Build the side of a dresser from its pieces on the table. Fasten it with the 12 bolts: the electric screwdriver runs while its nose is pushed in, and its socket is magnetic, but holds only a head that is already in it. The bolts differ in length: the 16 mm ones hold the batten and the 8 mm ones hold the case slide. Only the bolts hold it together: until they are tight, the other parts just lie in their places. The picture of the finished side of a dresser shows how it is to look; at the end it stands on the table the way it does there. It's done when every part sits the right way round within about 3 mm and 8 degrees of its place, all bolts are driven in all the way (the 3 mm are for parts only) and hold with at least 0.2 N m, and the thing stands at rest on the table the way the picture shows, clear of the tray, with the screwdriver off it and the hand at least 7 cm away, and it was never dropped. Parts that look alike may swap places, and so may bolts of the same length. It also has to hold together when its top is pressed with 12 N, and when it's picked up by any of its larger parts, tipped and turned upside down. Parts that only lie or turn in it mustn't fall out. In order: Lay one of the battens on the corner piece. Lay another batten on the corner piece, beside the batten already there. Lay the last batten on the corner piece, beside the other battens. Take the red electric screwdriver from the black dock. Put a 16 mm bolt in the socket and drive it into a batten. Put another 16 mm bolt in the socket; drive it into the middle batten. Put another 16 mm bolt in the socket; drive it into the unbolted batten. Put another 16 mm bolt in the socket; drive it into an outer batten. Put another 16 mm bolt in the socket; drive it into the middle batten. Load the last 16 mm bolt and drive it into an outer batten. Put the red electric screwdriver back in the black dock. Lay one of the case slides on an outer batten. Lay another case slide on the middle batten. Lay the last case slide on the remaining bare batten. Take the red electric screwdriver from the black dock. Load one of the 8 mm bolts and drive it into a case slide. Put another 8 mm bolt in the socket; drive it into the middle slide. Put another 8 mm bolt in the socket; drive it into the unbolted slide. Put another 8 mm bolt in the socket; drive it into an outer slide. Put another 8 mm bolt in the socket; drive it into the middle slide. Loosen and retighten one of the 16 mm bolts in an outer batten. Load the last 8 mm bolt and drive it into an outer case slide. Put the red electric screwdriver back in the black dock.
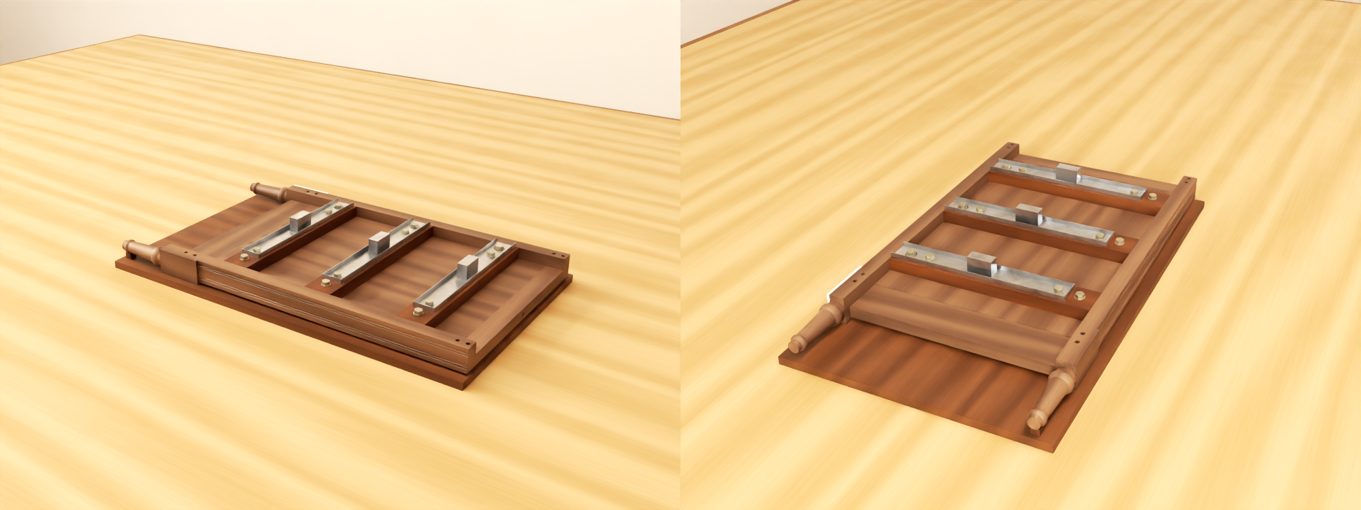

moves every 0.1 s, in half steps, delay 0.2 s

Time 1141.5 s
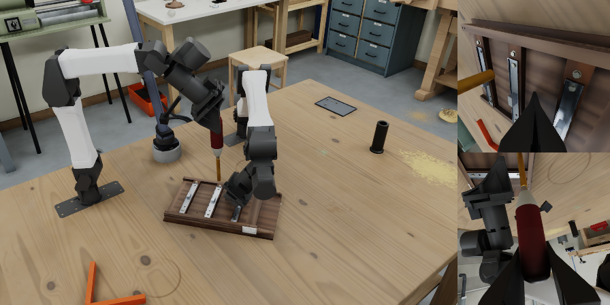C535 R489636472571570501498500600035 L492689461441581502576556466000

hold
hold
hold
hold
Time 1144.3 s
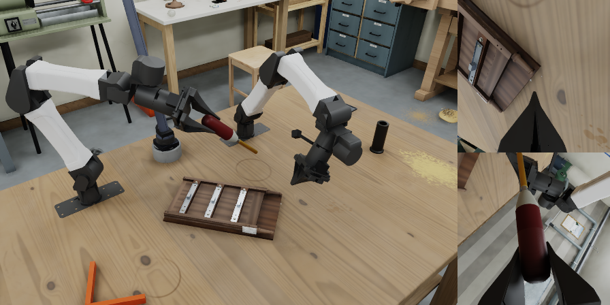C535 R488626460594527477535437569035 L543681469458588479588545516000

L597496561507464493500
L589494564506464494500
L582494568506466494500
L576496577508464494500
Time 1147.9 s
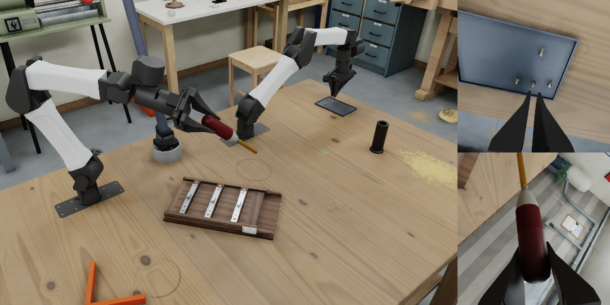C535 R488626460594527477535437569035 L606689623507600505434501576010

hold
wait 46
L501506499
L506510497
L504514499
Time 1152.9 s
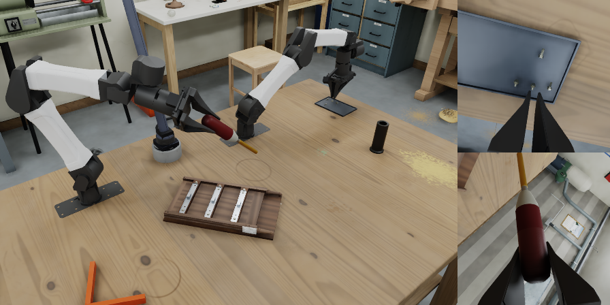C535 R488626460594527477535437569035 L606691622507600504434501575010

L506512500
L503512500
L500510500
hold
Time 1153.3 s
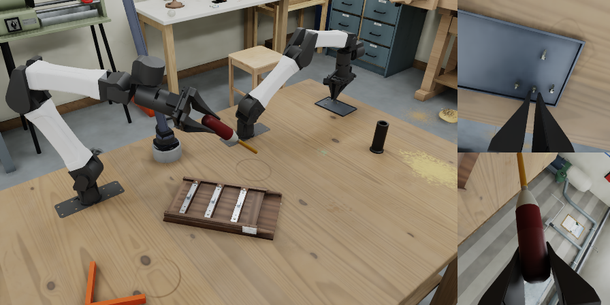C535 R488626460594527477535437569035 L607693622507600504434501575010

hold
hold
hold
hold
hold
hold
hold
L501502499
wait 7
L501500499500498500496
hold
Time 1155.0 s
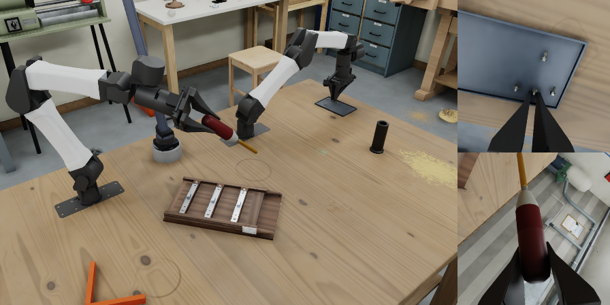C535 R488626460594527477535437569035 L607694622507600504434501575010

hold
L501502499500500500497
hold
L500502500500500500504
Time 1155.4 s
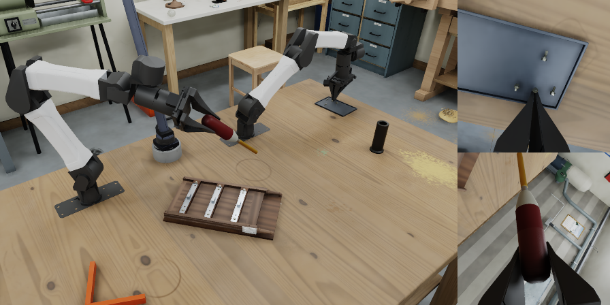C535 R488626460594527477535437569035 L607694622506600505434501575002

hold
R500500500500500500500 L500500500
L500500500
hold
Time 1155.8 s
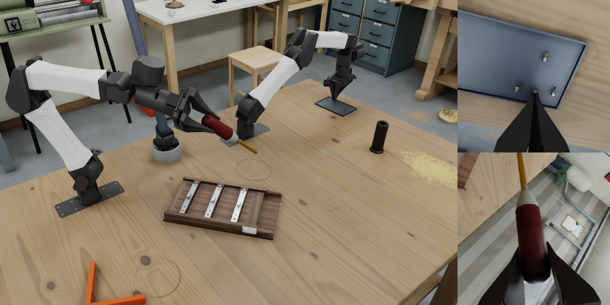C535 R488626460593527477535437569035 L607694622506600505434501575002

hold
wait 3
L500500500500500500497
hold
hold
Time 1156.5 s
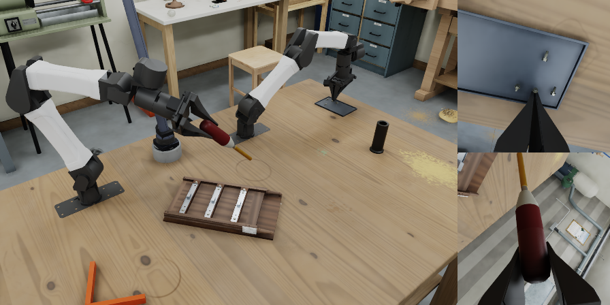C535 R487630460592533477539439569035 L607694622506600505434501575002

L500500500500500500507
hold
hold
hold
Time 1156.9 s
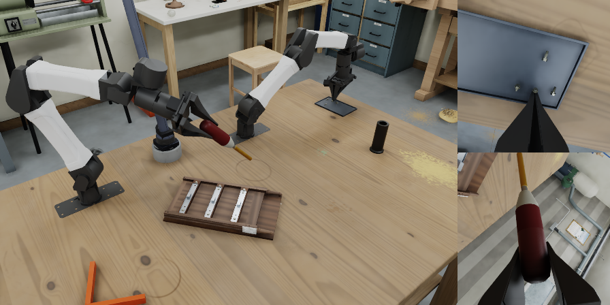C535 R487630460592533477539439569035 L607694622506600505434501575002

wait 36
R518466501500500483500 L500494500
R527470507498498482500 L500486497
R547476515495496479500 L501470490
R565482527493492473500 L502460477497500500500
R578488540490488470500 L508454455496502499500
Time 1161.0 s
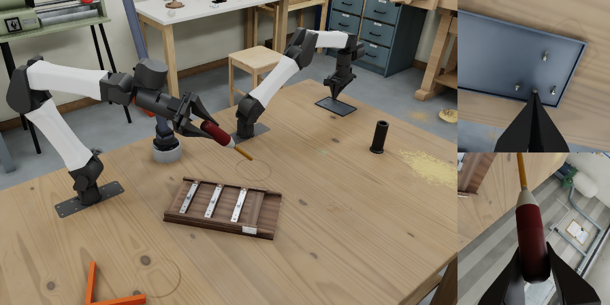C535 R488630460592533478539439570035 L607693622506600505434501575002

R577490547491488469500 L515456430494502497500
R564486540492490470500 L517462408493502496500
R544478529494492475500 L515468392491502494500
R529470517498496479500 L510470384490502496500
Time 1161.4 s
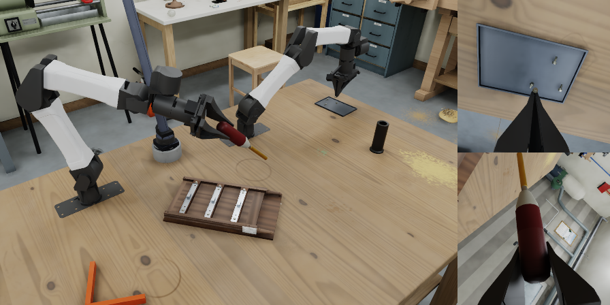C535 R499635467595525482529442576035 L608685614507600502435503576002

L505472383490502496500
L495474384490502496500
L487476384490502499500
L480478386490502499500
